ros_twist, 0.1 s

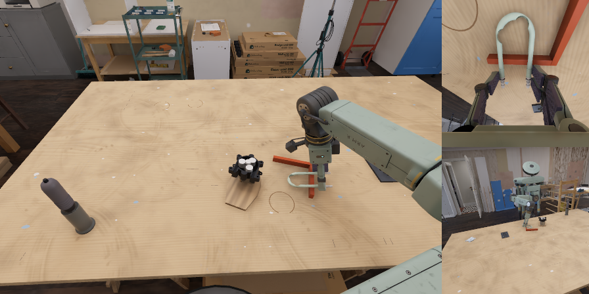R 638 -318 47, -10 -30 -95, 96 -30 -1, 61. Base. Camera 239 -3 553, 73 -3 -68, -4 -100 0

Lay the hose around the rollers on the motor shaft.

twist: {linear: {x: 0.000, y: 0.000, z: 0.030}, angular: {x: 0.00, y: 0.00, z: 0.00}}
gripper: {position: 0.052}
cmd_vel: {linear: {x: 0.000, y: 0.000}, angular: {z: 0.00}}
